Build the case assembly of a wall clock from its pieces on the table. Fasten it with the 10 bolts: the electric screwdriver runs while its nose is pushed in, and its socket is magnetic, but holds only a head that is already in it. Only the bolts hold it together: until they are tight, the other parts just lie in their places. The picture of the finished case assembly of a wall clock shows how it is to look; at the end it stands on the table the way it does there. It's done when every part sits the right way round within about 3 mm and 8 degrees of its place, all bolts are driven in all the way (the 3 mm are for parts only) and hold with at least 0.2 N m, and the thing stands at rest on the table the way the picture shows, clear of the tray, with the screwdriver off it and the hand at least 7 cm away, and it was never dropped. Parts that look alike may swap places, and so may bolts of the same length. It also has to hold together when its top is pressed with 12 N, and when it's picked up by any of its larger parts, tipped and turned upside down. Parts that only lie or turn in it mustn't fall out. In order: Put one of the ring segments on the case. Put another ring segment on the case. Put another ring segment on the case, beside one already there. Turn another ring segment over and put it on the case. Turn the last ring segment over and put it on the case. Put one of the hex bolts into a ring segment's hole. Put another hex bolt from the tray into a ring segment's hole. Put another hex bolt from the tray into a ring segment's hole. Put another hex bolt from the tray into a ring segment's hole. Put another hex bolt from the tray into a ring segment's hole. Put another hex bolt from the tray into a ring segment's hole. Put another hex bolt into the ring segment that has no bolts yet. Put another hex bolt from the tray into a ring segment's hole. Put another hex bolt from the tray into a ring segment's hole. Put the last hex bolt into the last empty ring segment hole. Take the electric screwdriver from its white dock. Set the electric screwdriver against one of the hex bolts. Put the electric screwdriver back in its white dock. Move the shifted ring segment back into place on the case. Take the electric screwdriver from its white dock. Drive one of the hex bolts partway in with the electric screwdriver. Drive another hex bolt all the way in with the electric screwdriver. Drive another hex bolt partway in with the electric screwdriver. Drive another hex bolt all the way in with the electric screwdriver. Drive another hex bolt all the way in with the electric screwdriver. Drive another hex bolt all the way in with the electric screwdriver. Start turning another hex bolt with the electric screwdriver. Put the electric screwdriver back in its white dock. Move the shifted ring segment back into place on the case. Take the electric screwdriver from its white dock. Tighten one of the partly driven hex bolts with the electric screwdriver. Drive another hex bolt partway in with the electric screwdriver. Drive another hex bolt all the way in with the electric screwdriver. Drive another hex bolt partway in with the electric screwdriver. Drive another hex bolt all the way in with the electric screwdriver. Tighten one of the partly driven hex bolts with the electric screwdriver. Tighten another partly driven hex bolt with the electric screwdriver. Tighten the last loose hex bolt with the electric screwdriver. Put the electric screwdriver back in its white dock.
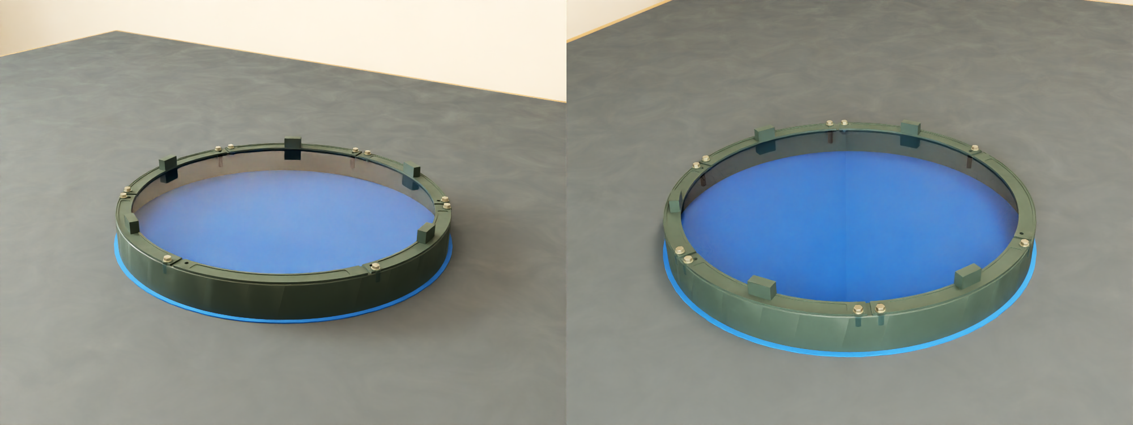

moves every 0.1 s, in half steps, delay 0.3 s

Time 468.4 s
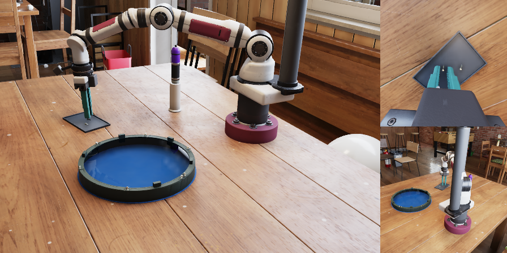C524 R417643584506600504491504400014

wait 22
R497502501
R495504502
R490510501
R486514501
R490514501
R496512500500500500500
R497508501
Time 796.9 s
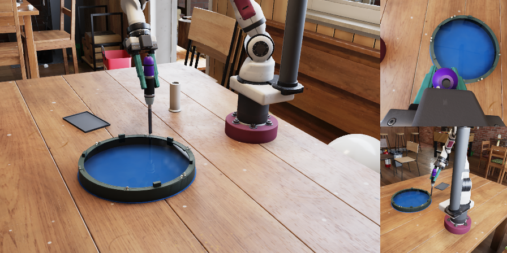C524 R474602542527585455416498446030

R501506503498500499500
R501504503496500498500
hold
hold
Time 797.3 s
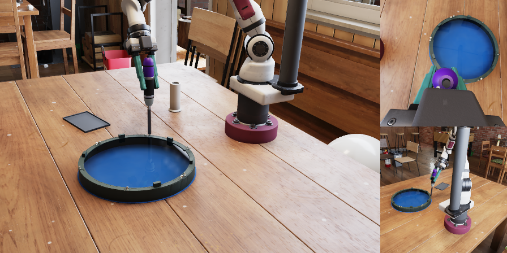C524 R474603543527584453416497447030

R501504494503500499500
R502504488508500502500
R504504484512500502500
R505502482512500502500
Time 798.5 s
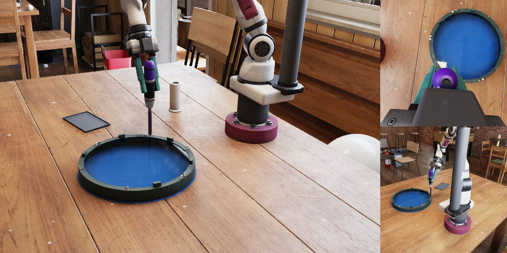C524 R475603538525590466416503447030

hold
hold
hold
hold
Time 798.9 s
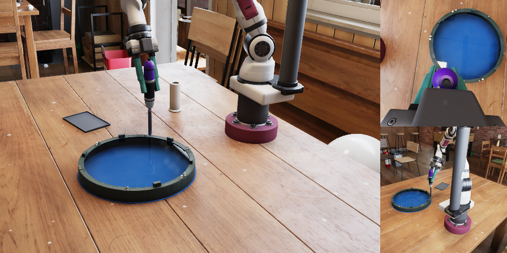C524 R475603538525590466415503447030

hold
R502504501
R502506501
hold
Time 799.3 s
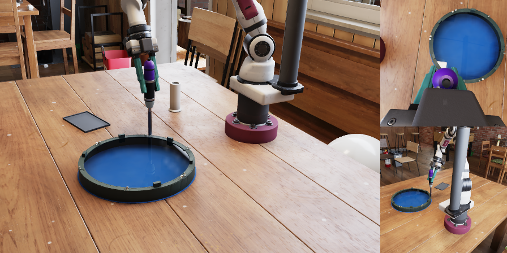C524 R475603538525591466415503447030

hold
hold
hold
R501506498
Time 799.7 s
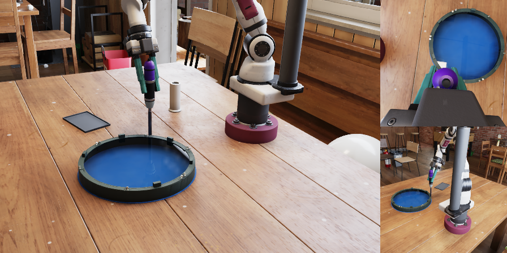C524 R475603538525590465415503447030

hold
hold
hold
hold
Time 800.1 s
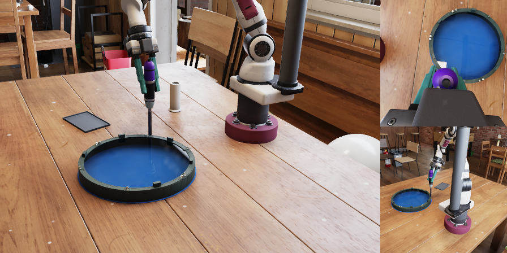C524 R475604538525591466415503447030

hold
hold
hold
hold
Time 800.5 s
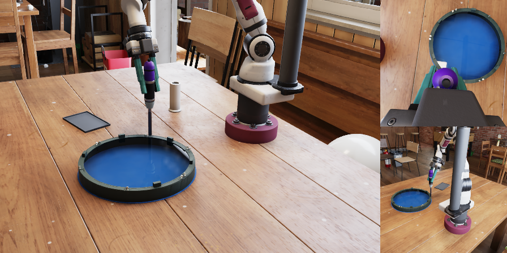C524 R475604538525591466416503447030

hold
R503500499
R502496501
R502496501500500500500
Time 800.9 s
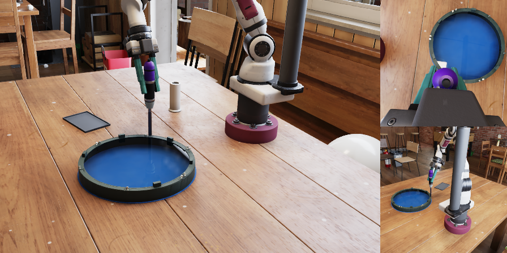C524 R475604538525591466416503447030

hold
hold
R500498500
hold
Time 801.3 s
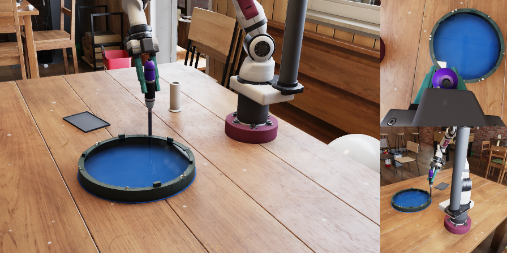C524 R475603538524591466415502447030

hold
hold
hold
hold
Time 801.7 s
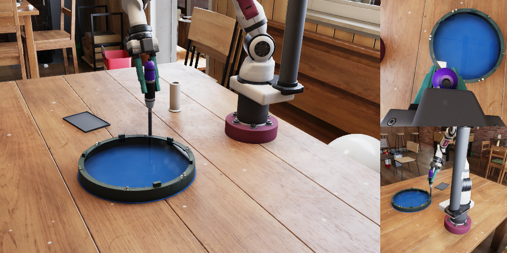C524 R475603538524591466416502447030

hold
hold
hold
hold
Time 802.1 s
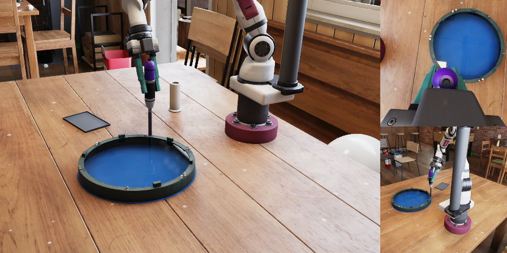C524 R475603538524591466415502447030

hold
hold
hold
hold
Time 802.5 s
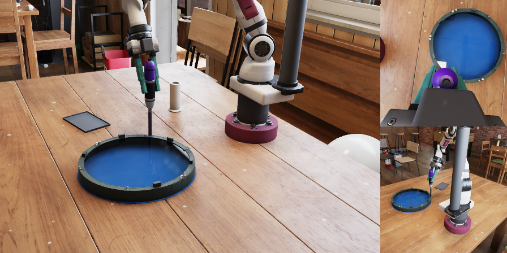C524 R475603538524591466415502447030

hold
hold
hold
R500490500
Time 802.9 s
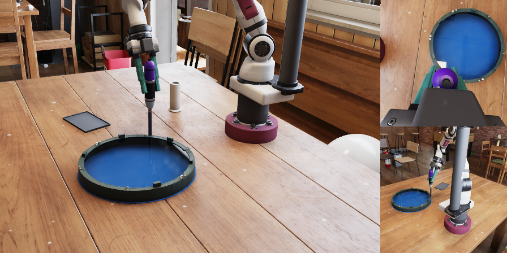C524 R475603538524591466415502447030

R500468500
R501454498
R503458499500498500500
R507472495500496500500
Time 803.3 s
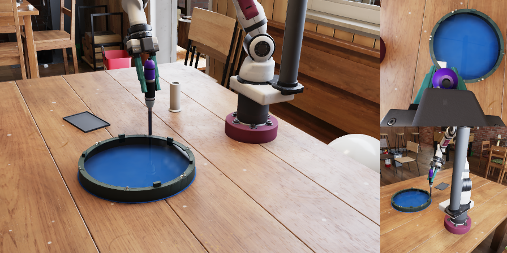C524 R475602538525591466415503447030

R518484487500492500500
R533492477498488499500
R549498468498484499500
R561500458500478500500
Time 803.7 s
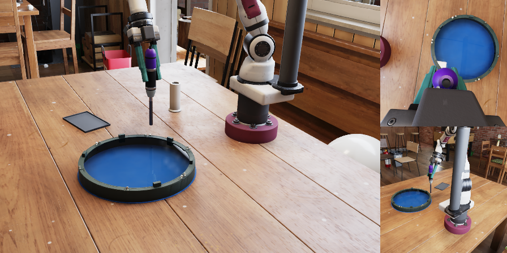C524 R476594537525591467417503445030

R571500452501472498500
R574500451499470497500
R572500455498470499500
R565502460498472499500
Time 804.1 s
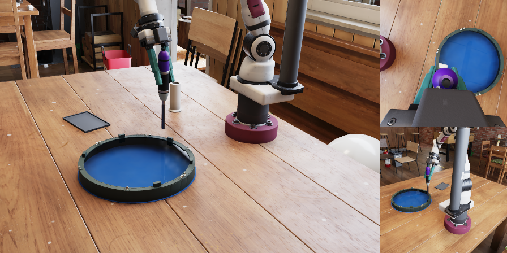C524 R487594529529591471425503434030

R550506470498478499500
R536512481498486499500
R519516490499492497500
R506514497
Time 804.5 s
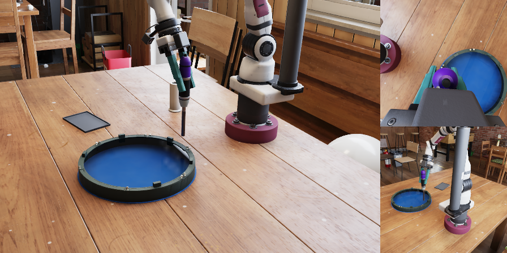C524 R502595520535591477441503420030

R501508498
R500504500
hold
hold
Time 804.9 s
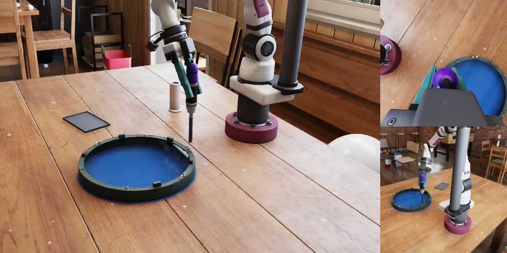C524 R505598518537590479445503417030

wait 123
R500498500499500502500
R504500502499500506500
R509504505497500510500
R512506507496500512500
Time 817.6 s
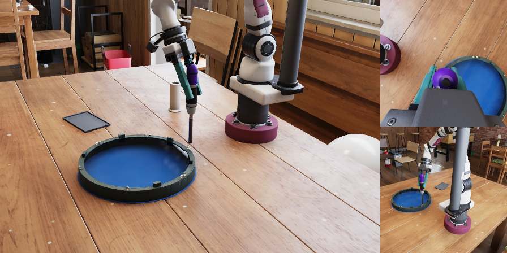C524 R505599518537590479445503417030

R513506509497500514500
R511508508498500512500
R509508505497500510500
R505506503
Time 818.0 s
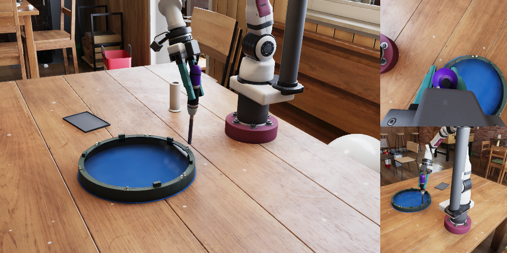C524 R507600519531592477445498417030

R502504501
R500506500
R500508500
R500508500
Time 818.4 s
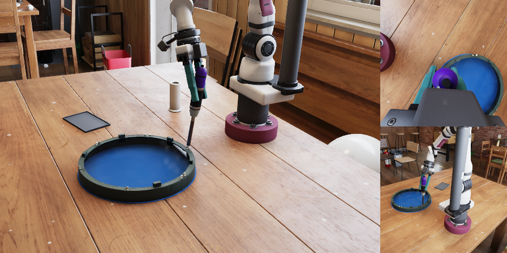C524 R509602520524594475445492417030

R498510499501500503500
R500510500
R506508501498500504500
R509508500
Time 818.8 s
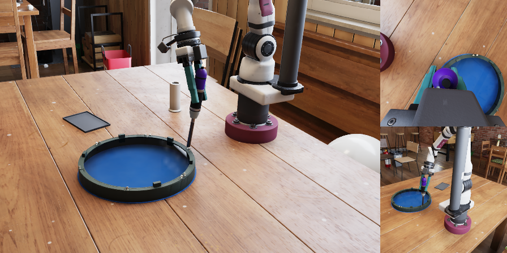C524 R508603520524594475445492417030

R507506499497498501500
R504504500
R500502500499500497500
R494502499500500491500
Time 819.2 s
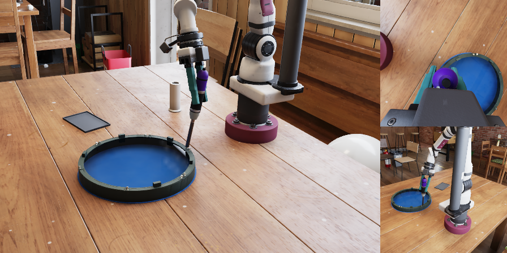C524 R509604520520595475445490417030

R486502497503500486500
R485502494504500484500
R485502494504500484500
R486504497504500484500
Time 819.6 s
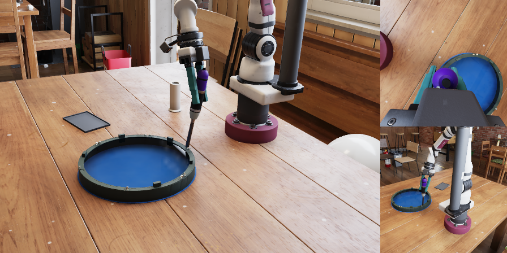C524 R508603520522594475446490417030

R488506498503502486500
R492506498503502490500
R498506499501500494500
hold
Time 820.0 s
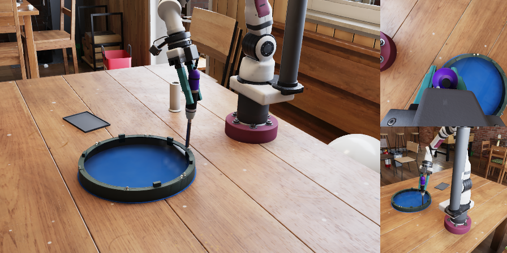C524 R505603519532592478445499416030

R502504501502500496500
hold
hold
hold
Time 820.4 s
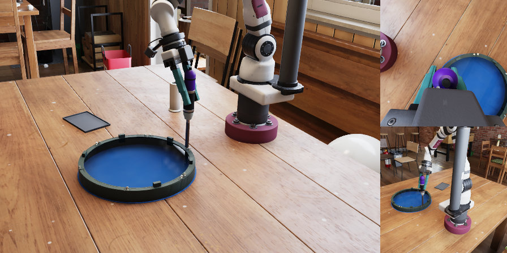C524 R504603519535591478445501417030

hold
hold
hold
hold
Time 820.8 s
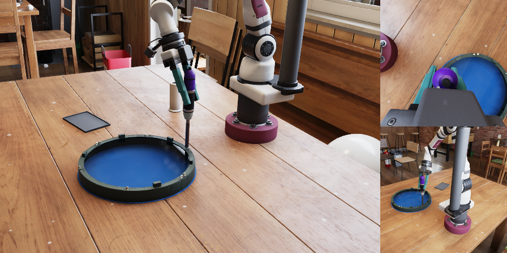C524 R503603519536591478445502417030

hold
R502502501
R503482499
R504462500
